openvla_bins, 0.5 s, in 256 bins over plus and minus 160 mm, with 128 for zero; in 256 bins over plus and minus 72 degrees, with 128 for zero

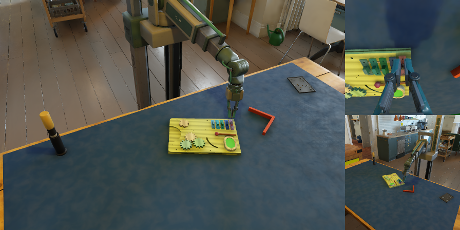R 279 -4 1217, 0 87 50, 100 1 -2, 6. Base. Camera 872, 0 -74 -67

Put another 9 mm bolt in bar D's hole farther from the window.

129 130 130 128 128 128 19 128 128 128
